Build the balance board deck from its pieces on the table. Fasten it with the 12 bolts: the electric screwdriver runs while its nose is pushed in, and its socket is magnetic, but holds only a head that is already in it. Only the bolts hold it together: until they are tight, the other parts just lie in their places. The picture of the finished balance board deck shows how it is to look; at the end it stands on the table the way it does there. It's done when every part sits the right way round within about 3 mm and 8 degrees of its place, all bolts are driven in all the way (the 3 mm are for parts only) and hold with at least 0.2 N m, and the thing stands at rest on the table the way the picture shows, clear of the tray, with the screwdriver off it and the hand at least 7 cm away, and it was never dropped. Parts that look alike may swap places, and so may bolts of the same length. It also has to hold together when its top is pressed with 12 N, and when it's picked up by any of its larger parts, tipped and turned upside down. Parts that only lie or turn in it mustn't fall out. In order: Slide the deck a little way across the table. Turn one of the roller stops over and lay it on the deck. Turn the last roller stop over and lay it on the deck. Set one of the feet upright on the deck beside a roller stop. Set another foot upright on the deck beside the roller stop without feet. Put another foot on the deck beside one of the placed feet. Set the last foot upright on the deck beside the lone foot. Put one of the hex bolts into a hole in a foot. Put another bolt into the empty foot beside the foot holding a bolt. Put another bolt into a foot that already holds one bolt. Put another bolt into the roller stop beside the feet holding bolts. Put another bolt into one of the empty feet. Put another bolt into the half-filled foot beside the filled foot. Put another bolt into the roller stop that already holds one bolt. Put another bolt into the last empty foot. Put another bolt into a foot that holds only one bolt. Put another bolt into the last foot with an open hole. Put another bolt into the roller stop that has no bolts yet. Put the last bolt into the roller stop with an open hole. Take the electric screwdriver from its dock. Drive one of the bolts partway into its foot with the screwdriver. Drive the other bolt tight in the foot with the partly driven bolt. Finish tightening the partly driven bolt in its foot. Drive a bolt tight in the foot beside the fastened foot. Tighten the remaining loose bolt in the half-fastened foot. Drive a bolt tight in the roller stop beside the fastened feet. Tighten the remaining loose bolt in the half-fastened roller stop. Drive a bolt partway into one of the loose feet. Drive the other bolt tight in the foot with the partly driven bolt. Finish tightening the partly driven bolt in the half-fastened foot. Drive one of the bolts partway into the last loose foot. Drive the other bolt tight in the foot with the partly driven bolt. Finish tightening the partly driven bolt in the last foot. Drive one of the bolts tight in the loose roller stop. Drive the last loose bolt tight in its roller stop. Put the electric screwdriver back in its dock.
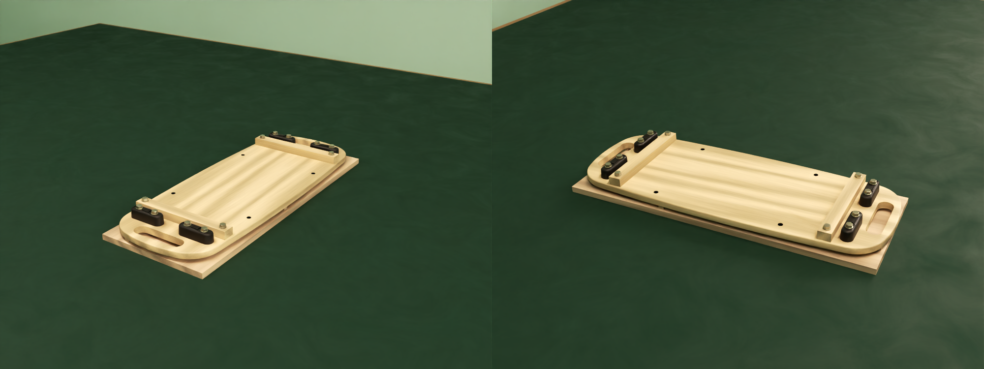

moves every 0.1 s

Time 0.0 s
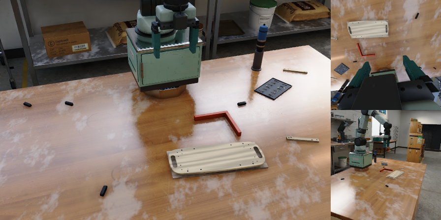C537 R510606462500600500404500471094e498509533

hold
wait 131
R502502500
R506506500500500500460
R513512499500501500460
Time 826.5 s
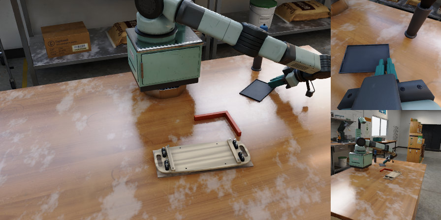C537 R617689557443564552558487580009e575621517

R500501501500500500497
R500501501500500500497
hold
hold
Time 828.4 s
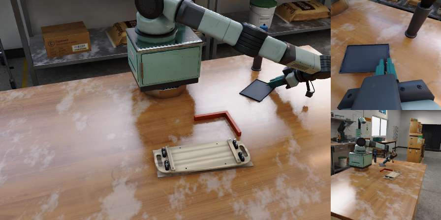C537 R617689557443564552558487580009e576621518

R500497501
R501495501
R501493500
R500493499
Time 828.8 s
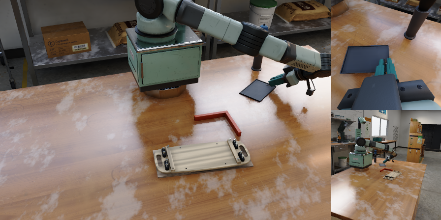C537 R617687557443564552558487580010e575620517

R500494499
R500496500
R500497501
hold
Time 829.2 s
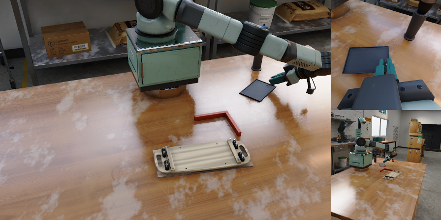C537 R617686557443564552558487580010e575619516

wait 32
R500499500
R500497500
R499494500499500499500
R497490500498499498500
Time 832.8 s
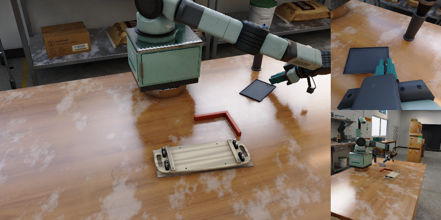C537 R616685557443564552558487580010e575618515

R494487499497499496505
R491485499495498494500
R487485499492497491500
R483486498490497489497
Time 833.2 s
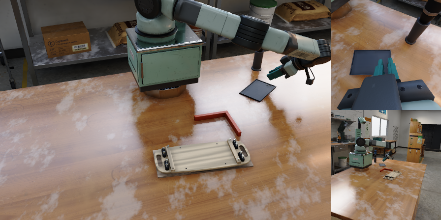C537 R613679557447572545554488583015e572608506

R480488497489496487500
R480489497489496486500
R480490497488495486500
R479492496488495485500e485465486
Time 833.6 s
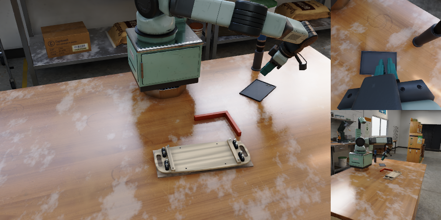C537 R606675556459586531549491587012e565592497

R479495496489495485500
R479495496490495485500
R480496496491495486500
R482498496492495487500
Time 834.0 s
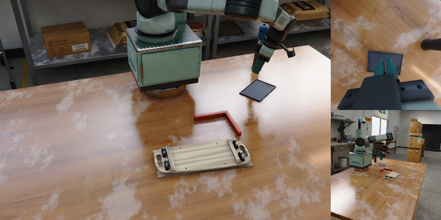C537 R597673554477596514541496591012e559579493

R485501496493496489500
R489502498494497492500
R493502499496498495500
hold
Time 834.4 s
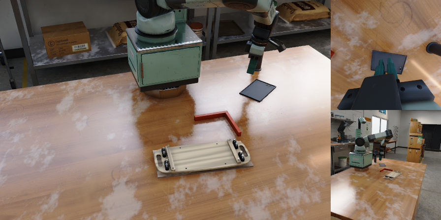C537 R591673553491600504535500594012e558571494

R498501500500500499500
hold
hold
hold
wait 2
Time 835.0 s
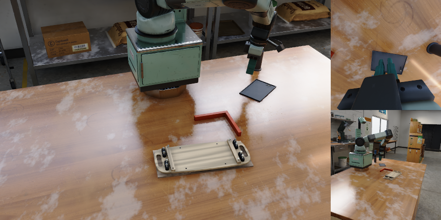C537 R591673553492600504535499594012e557571494

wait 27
R501498500
R501496500
R502494500501500501500
R503494501502500503503
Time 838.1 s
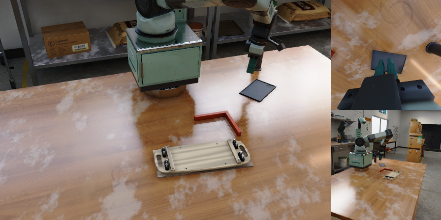C537 R591672553492600504535499594012e557570494

R506495502503501506500
R510497503505502508500
R515501503506503511495
R517506503508503513500
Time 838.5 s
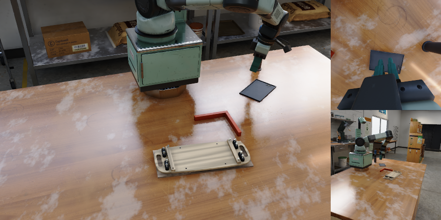C537 R595671554481598511538497592015e559575494

R519508504509503515500
R520509504510503515500
R520510504511503515500
R519512503511503515500
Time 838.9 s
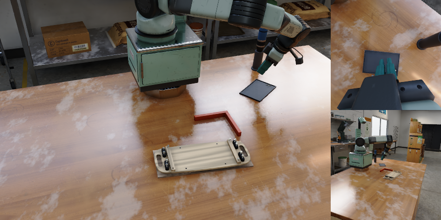C537 R603674555462589525543493590009e565590497

R518513503511503515500
R518513505511502515500
R516513504510502513500
R514514504509502512500
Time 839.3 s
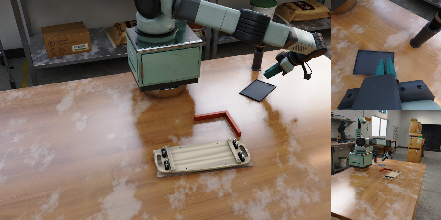C537 R611679557446574540548488587009e572606506

R511514502507502510500
R509513502505501507500
R506511500
R503509501501500501500
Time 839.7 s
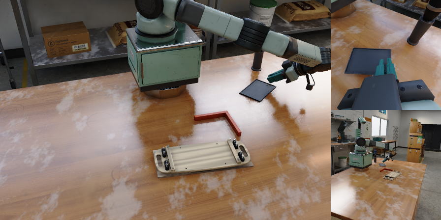C537 R614685558439564546551487585009e576616517

R501505500
R500503500
R500501499500500500500
hold
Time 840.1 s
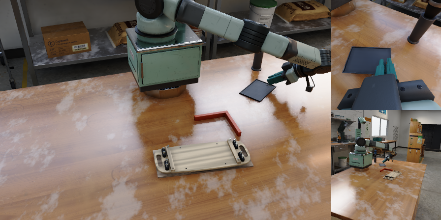C537 R615686558439564546551487585009e576617518

hold
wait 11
R500503500
R500506501
R500507501500500501500
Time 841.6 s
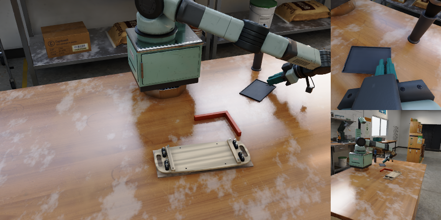C537 R615687557439564547551486585009e576618518

R500506501
R500504501
R500503500
hold
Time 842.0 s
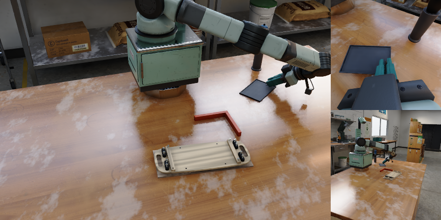C537 R615689558438563547551487585009e577620520

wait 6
R500501500
hold
R499501500
R499501500
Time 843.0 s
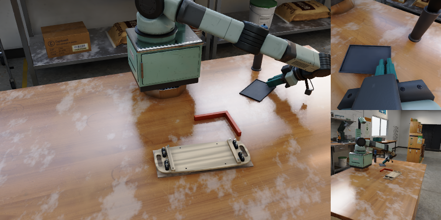C537 R615689558438563547551487585009e577620520

R500501500
hold
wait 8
R500501500499500500497
hold
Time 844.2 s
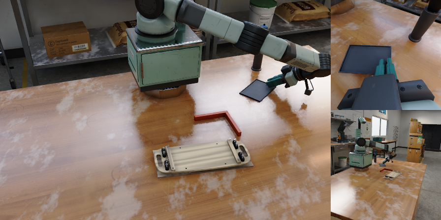C537 R614690558438563547551487585009e577620520

hold
hold
hold
R500501500500500500497
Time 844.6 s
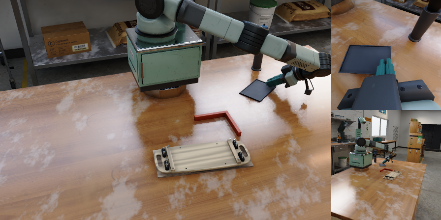C537 R615690558438563546551487585006e577620520

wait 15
R500500499
R500498499
R500493498499500499500
R500487497498500498500
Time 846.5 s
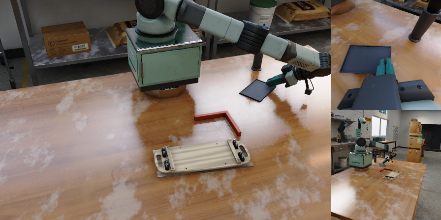C537 R614689558438564546551487585006e577619519

R500480492497501496500
R498476487495501493500
R497471481492501490500
R496469476490501488500
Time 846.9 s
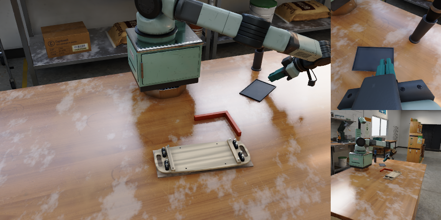C537 R614681554444571543551488586006e573607508

R496468472488501486500
R495471471488500485500
R495474471487499485500e475457474
R495476471487499485500
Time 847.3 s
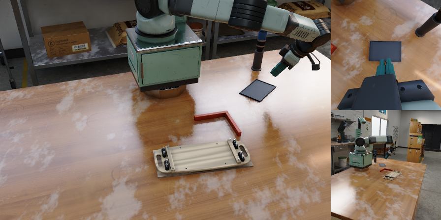C537 R612667541462588528549494587006e563588495

R495477472487498485500
R494479472487497485500
R494479471487496485500
R494480471488495486500
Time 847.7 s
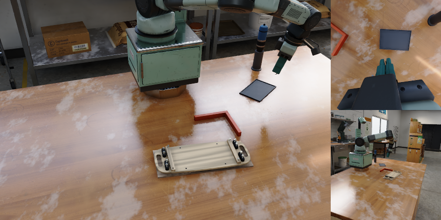C537 R609658529482598509545500589006e553571489

R495481472487494486500
R494482472487494486500
R492482473487493487500
R491482473487492487500e472471499
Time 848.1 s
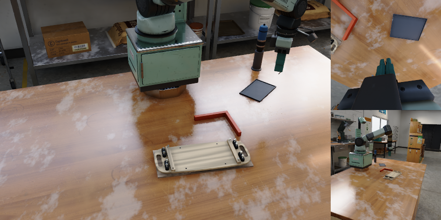C537 R607652519499600492539507592006e542557488

R491482473486491487500
R492484474487491488500
R491486474486490489500
R491488474486490489500
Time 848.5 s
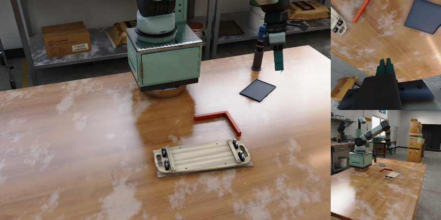C537 R603645508519595475529519594006e531546489

R490489475487489490500e475484500
R489490475487488491500
R489490476487487491500
R489490476487487492500
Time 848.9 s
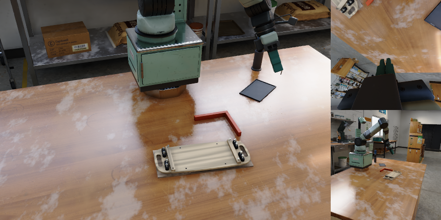C537 R599640497539584461516536592006e521540489

R489490476487487492500
R489491476487486493500
R488492476487485494500e467505488
R488494477488485495500
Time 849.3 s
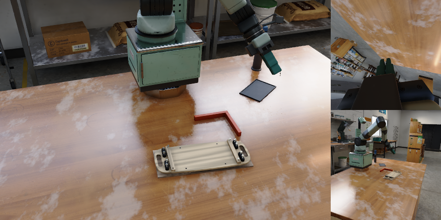C537 R594636487555571456502551586006e508539486

R487496478488485496500
R486498479488484496500
R485498479488483497500
R485498479489484498500
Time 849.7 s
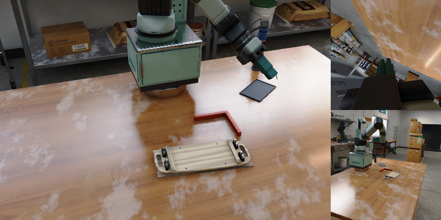C537 R589635480567562458489564576006e493543482

R485498478489484499500
R484499479489483500500
R484500481490482501500
R483502482490482502500
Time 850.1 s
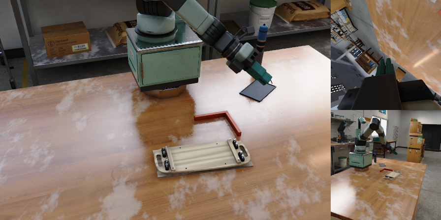C537 R582634470577555468471575559006e477547481

R482503482491482502500
R481504482491482503500
R481504483492483504500
R480505482492482505500
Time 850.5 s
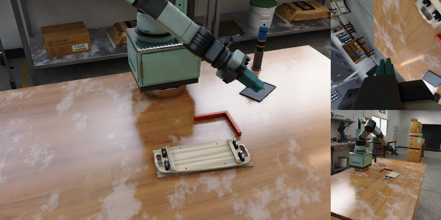C537 R574636463581555481455580539006e463553482

R479506482493482506500
R477508482493482507500
R478509484494483508500
R479509485494483508500
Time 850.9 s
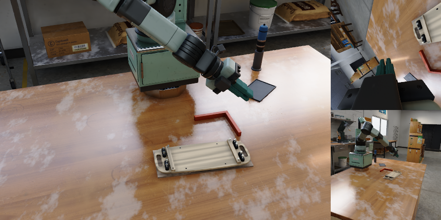C537 R565639456578562495440578517006e454560483

R479510485495483509500
R477511484495483510500
R476511484496484511500
R476512484497484511500
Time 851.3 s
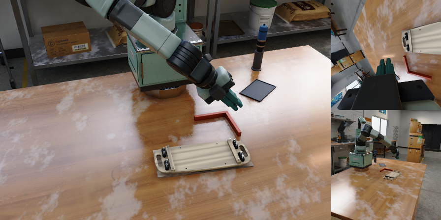C537 R557643450571570507429571499006e452564481

R476513485498484512500
R477514487498484513500
R476515488498485514500
R475516488499485514500e517504490
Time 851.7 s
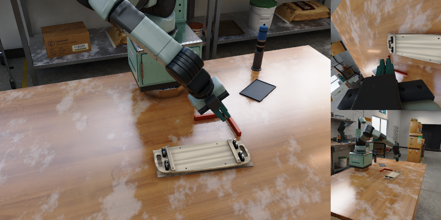C537 R546649444552583520420556477006e457565478

R474518487500486515500
R474519487501486515500
R475518487501487516500
R474518487501488516500
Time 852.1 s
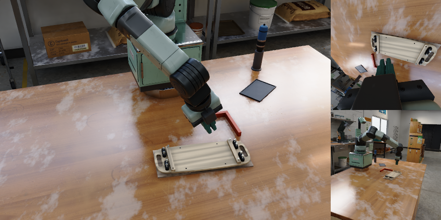C537 R537655439532590528417541463006e465568474

R474520488502488517500
R473522489503489517500e525515488
R473524489503489518500
R473526489503490518500
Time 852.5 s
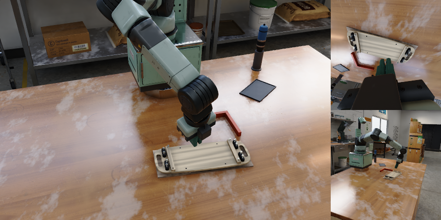C537 R524665434502594535416521449006e475573469

R474528489504491517500
R476528490504492516500
R479527491503493515500
R484523494502495512500
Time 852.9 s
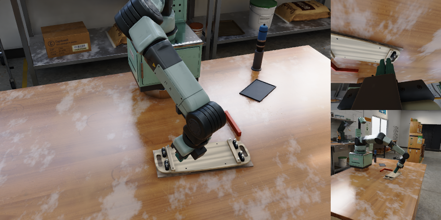C537 R514676430476589539420505440006e487583465

R488519496502497508500
R493514498501498505500
R497509499
R499505499
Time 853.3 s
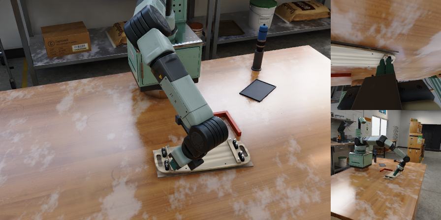C537 R511682429468586540422500438006e491589464

hold
hold
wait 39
R500502500
R500505501
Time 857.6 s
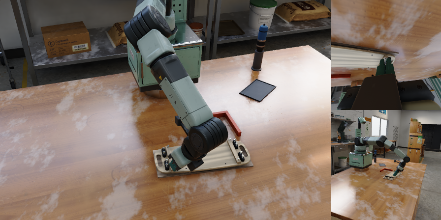C537 R511683429468586540422500438006e491589464

R500505501500499499500
R500502501
hold
hold
